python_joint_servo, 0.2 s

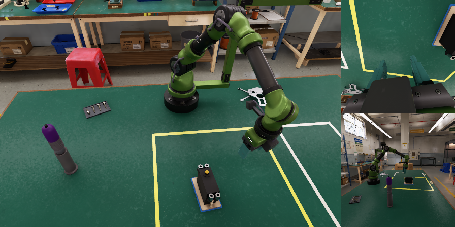R joints -35 35 -20 85 -11 87 -35, 402 173 121, -20 -2 -98, 37 -93 -6, 56. Camera 801 -128 683, -73 7 -68, 9 100 0
arm.servo_j([-0.615, 0.605, -0.346, 1.492, -0.193, 1.521, -0.619])
arm.gripper.move(0.056)

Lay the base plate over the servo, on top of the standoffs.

arm.servo_j([-0.693, 0.568, -0.326, 1.578, -0.156, 1.540, -0.486])
